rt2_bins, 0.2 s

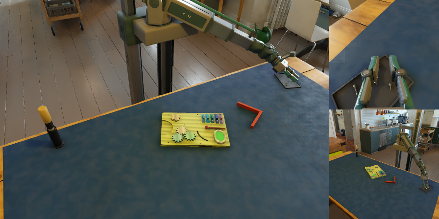R 614 593 49, 74 45 -50, 52 -86 0, 21. Base. Camera 1313 -603 872, -66 33 -67, 45 89 0

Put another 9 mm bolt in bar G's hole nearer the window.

0 127 133 120 129 127 129 189 128 128 128
